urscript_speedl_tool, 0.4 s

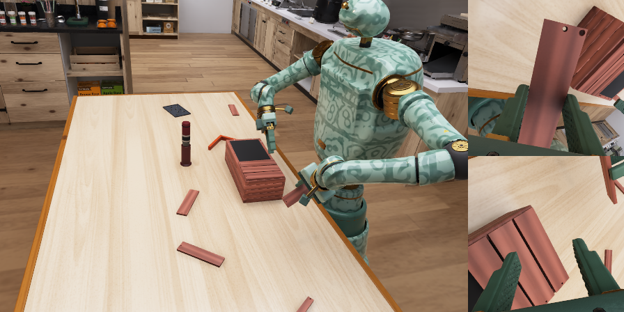R 185 629 1137, 18 74 -64, -4 -65 -76, 56. L 271 657 928, -16 75 64, -59 -59 55, 37. Base. Camera 1575, 4 51 86, 100 -7 0

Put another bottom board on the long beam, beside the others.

speedl(in_tool([0.027, 0.124, -0.010, -1.41, 0.54, 0.48]), a=5) # right
rq_move(119) # right
speedl(in_tool([0.002, 0.223, 0.026, -1.31, -0.66, -0.15]), a=5) # left
rq_move(177) # left
set_base([0.000, 0.000, 0.000])
